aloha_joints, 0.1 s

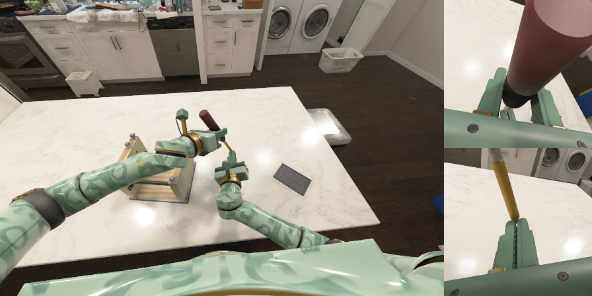R joints 11 12 -55 99 -42 -80 80, 469 -86 171, 96 -19 -19, -9 -90 42, 2. L joints 49 28 -71 114 22 -55 86, 490 -38 285, 68 -62 -39, -50 -78 37, 29. Torso joints 410. Base. Camera 118 -8 680, 60 -6 -79, -11 -99 0
[0.856, 0.487, -1.240, 1.992, 0.392, -0.953, 1.505, 0.27, 0.195, 0.208, -0.968, 1.721, -0.725, -1.399, 1.391, 0.02, 0.410, 0.000, 0.000, 0.000]

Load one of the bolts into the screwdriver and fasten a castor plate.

[0.858, 0.488, -1.242, 1.992, 0.395, -0.955, 1.503, 0.00, 0.181, 0.109, -0.939, 1.618, -0.830, -1.480, 1.495, 0.00, 0.411, 0.000, 0.000, 0.000]
